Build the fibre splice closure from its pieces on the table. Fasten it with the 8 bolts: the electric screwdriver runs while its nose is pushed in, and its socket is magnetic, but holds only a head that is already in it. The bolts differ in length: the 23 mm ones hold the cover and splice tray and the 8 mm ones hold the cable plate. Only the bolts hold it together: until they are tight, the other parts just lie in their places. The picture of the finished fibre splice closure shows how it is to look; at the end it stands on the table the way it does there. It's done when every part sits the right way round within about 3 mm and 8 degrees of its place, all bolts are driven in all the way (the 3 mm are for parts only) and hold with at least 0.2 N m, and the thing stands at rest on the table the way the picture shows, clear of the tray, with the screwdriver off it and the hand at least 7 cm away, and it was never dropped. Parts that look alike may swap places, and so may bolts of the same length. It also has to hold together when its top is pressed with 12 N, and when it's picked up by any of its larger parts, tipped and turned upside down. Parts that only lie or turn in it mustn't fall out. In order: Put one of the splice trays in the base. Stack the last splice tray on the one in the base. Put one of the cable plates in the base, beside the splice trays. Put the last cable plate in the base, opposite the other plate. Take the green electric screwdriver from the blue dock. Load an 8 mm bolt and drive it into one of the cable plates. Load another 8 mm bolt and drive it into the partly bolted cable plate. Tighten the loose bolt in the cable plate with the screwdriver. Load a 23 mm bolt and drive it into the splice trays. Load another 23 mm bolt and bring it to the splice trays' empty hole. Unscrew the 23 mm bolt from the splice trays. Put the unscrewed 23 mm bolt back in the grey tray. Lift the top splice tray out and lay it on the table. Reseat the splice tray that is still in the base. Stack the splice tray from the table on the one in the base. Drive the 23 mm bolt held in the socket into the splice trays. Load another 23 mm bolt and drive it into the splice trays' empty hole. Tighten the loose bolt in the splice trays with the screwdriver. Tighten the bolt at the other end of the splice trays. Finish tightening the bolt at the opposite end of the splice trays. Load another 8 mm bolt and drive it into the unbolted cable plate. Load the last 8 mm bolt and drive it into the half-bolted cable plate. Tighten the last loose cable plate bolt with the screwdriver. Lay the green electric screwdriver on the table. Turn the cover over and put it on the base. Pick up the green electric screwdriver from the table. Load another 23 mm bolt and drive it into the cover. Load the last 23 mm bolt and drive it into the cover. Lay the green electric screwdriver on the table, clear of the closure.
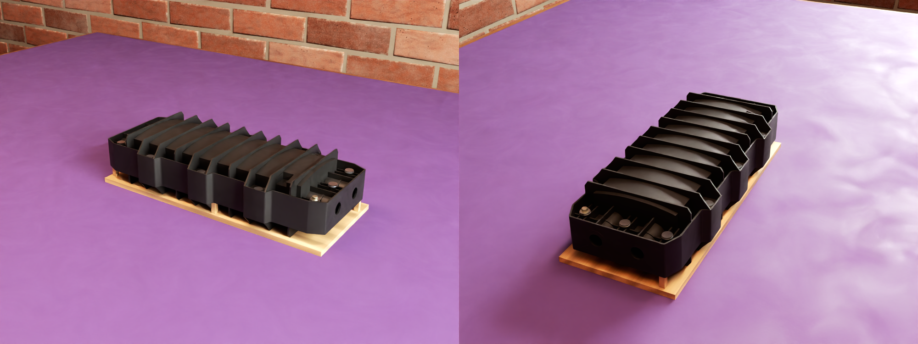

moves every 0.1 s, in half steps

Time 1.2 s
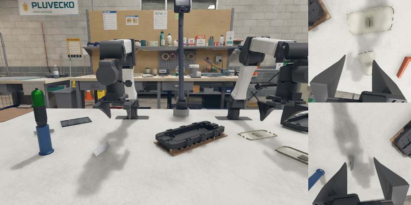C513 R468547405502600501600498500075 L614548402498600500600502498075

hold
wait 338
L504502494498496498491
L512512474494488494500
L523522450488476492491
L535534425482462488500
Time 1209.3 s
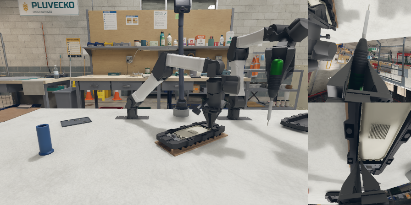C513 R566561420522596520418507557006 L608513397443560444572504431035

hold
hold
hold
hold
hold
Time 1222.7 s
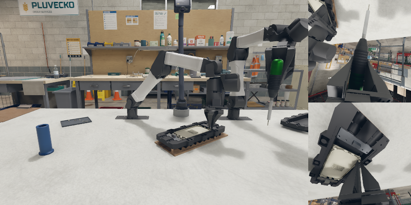C513 R564561419502597474600496494006 L608513397443560443573504431035

R518472484480344492500
R516474488480346492500
R516476490482346492500
R514476492482348492500
R512480496484348492500
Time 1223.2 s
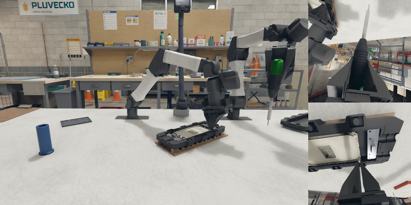C513 R565561419524595481565498576006 L608513397443560443573504431035

R506494502490348496500
R500510508498348500500
R498514512498348500500
R494514512500348502500
R492512514500350502500
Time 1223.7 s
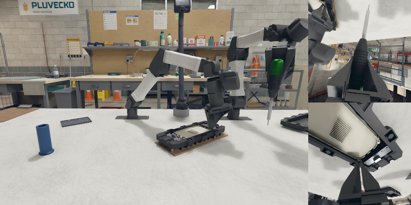C513 R566561419532595500490503599006 L608513397443560443573504431035

R492512514500352502500
R492512514502362500500
R492512514502376500500
R496512508502408500500
R498512502502440500500
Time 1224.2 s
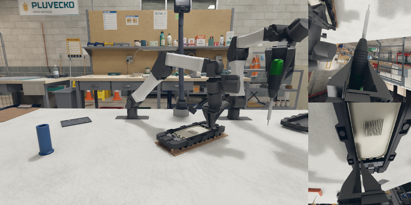C513 R567561420525595518426506567006 L608513397443560443573504431035

hold
R500512500
hold
hold
hold
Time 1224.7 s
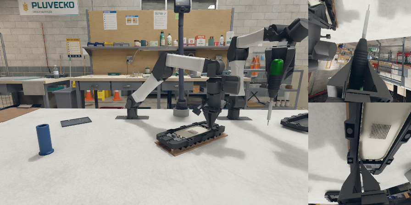C513 R566561420522595521418507556006 L608513397443560443573504431035

hold
hold
hold
hold
hold
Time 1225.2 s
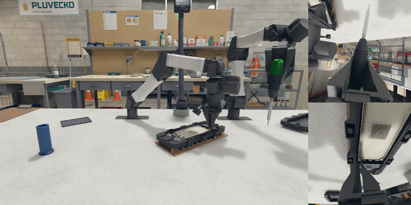C513 R566561420522595521417507556006 L608513397443560443573504431035

hold
hold
hold
hold
hold
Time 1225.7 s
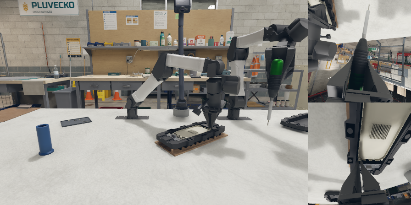C513 R566561420522595521417507556006 L608513397443560443573504431035

hold
hold
hold
hold
hold
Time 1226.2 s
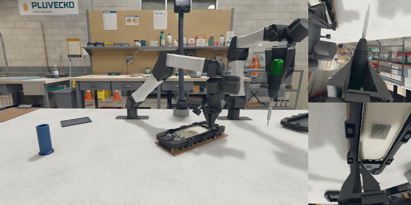C513 R566561420522595521417507556006 L608513397443560443573504431035

R500512498506498500514
R500512498506498500511
hold
hold
hold
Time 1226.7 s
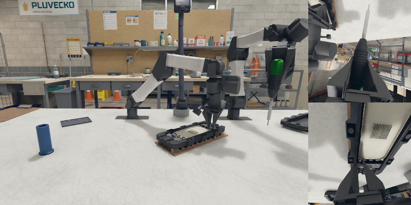C513 R567561420523595521417507556017 L608513397443560443573504431035

hold
hold
hold
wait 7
R502504498502512500500
R508484490498540496500
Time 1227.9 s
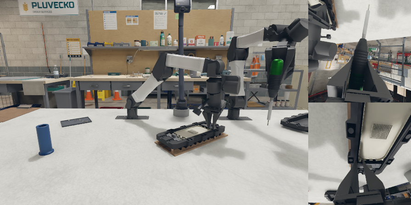C513 R567561420523595521418507556017 L608513397443560443573504431035

R514472486496576494500
R516470484498610492500
R514468486500634490500
R512466486502646488500
R510466488502652488500
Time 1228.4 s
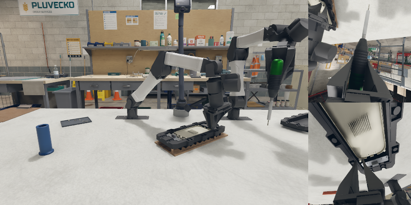C513 R567561419530595508462504593017 L608513397443560443573504431035

R508468490504652488500
R508470492504654488500
R506474494504654488500
R502484498504654492500
R494502504506652500500
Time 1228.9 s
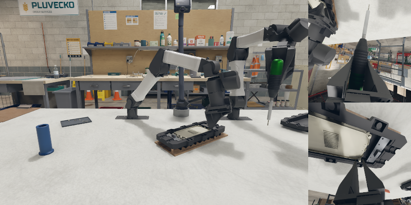C513 R566561419528595488542500591017 L608513397443560443573504431035

R490510508506652504500
R488512508506652504500
R486510510506652506500
R484510512506654506500
R484510514506654508500
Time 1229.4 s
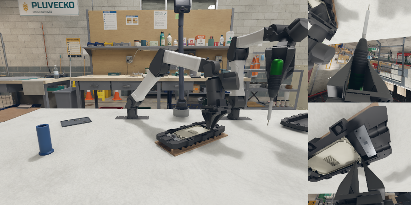C513 R564561420511596476595497532017 L608513397443560443573504431035

R488510510506652508500
R490514508504646508500
R488520508506636508500
R488520506504616510500
R494520504504582508500
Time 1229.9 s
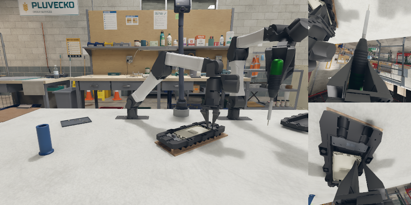C513 R564561421493597478591497459017 L608513397443560443573504431035

R498518502
R498516502500528506500
hold
R498514502500508506500
hold
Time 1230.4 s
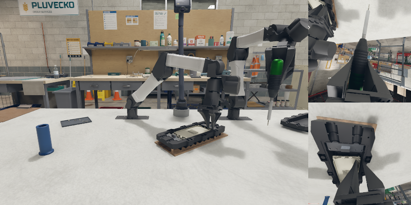C513 R564562421490597479584497446017 L608513397443560443573504431035

hold
hold
hold
hold
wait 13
R498504502500502504500
